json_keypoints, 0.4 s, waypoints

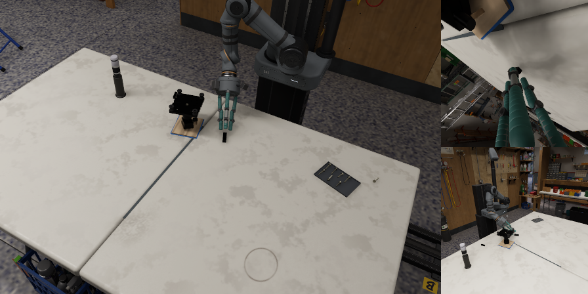R 454 -69 38, 70 32 -64, -58 -26 -77, 30. Base. Camera 1529 415 1098, -64 -30 -71, -46 89 4
{"arm": {"points": [369.2, -107.5, 114.8, 468.1, -63.0, 57.6, 439.1, -75.8, 19.2]}, "base": [0.0, 0.0, 0.000]}

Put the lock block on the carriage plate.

{"arm": {"points": [389.8, -97.4, 99.9, 489.1, -54.9, 41.8, 459.3, -67.9, 3.3]}}
